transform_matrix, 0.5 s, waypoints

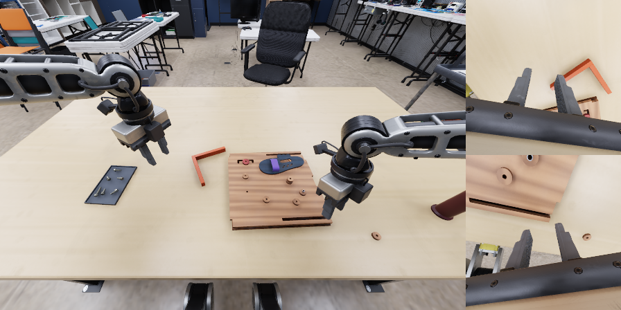R 304 -252 836, -19 -11 -98, 50 -86 0, 36. L 428 203 902, 0 -1 -100, 86 -50 0, 36. Base. Head 0 47. Camera 120 0 1231, 68 0 -73, 0 -100 0
right matrix: 0.843 0.503 -0.192 0.304 0.491 -0.864 -0.108 -0.252 -0.221 -0.003 -0.975 0.836; gripper: 0.036
left matrix: 0.504 0.864 -0.004 0.428 0.864 -0.504 -0.005 0.203 -0.007 -0.001 -1.000 0.902; gripper: 0.036
base: 0.000 0.000 0.000
head: 0.000 0.819

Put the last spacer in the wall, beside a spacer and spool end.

right matrix: 0.866 0.499 0.002 0.262 0.499 -0.866 0.001 -0.379 0.003 0.000 -1.000 0.814
left matrix: 0.496 0.868 -0.003 0.428 0.868 -0.496 -0.005 0.207 -0.006 -0.001 -1.000 0.902
